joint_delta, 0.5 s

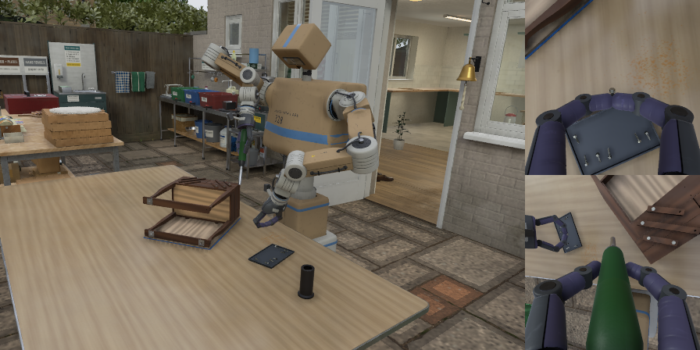R joints 124 11 -99 138 -60 -6 -46, 288 -43 307, 29 31 -90, -3 -94 -33, 23, tips 0 -19 145, 0 20 146. L joints 57 50 -79 100 -56 -1 128, 347 196 85, 1 -51 -86, -100 4 -3, 0, tips 0 7 129, 0 -6 130. Torso joints 552. Base. Camera 1124 1257 654, -56 -78 -28, -82 57 4

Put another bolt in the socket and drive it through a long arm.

R387507457529547277272485t500528486i500460477 L478520514481555581389500t500490494i500518486 B500500500
